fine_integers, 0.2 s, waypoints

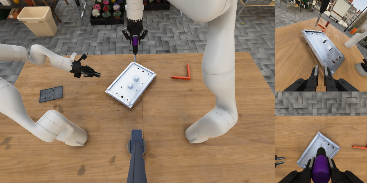R 519 -3 290, -1 1 -100, 0 -100 -1, 31. L 417 243 126, -5 -86 -51, -85 -23 47, 12. Camera -94 -2 808, 49 -1 -87, -2 -100 0
51878,-273,29019,-31348,-13,109,3097,41678,24317,12643,18621,-10786,5487,1248

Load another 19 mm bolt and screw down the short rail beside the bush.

54332,-1935,27019,-31349,14,26,49,40303,29630,11523,21188,-9062,3523,1253
